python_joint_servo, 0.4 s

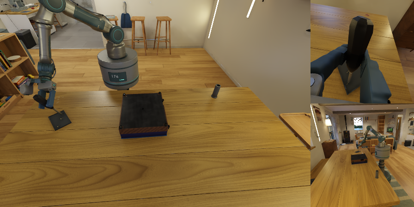R joints 48 50 108 112 46 34, 579 -369 892, 84 6 -54, -2 -99 -15, 31. Torso joints 208. Base. Camera 1224 226 1467, -74 7 -67, 7 100 2
arm.servo_j([0.846, 0.876, 1.891, 1.963, 0.810, 0.588])
arm.gripper.move(0.031)
torso.move(0.208)
base.move(0.000, 0.000, 0.000)

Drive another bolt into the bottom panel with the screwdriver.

arm.servo_j([0.873, 0.933, 1.736, 1.601, 0.910, 0.737])
arm.gripper.move(0.000)
